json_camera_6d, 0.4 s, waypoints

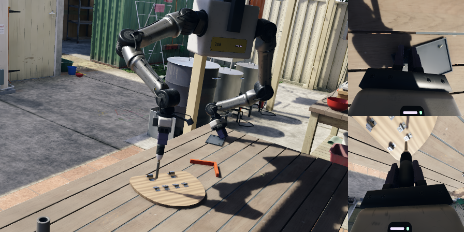R -47 95 1571, -14 94 30, 5 31 -95, 31. L 295 118 2326, 39 90 -19, -67 14 -73, 14. Base. Camera 801, 13 -94 -30
{"right": {"position": [-0.047, 0.095, 1.571], "rotation": [0.990, 0.114, 0.088, 0.049, 0.307, -0.951], "gripper": 0.031}, "left": {"position": [0.295, 0.118, 2.326], "rotation": [0.629, -0.410, -0.661, -0.671, 0.143, -0.727], "gripper": 0.014}, "base": [0.000, 0.000, 0.000]}

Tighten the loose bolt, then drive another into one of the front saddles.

{"right": {"position": [-0.047, 0.094, 1.571], "rotation": [0.990, 0.112, 0.085, 0.047, 0.306, -0.951], "gripper": 0.000}, "left": {"position": [0.295, 0.120, 2.326], "rotation": [0.628, -0.410, -0.661, -0.671, 0.143, -0.727], "gripper": 0.009}, "base": [0.000, 0.000, 0.000]}
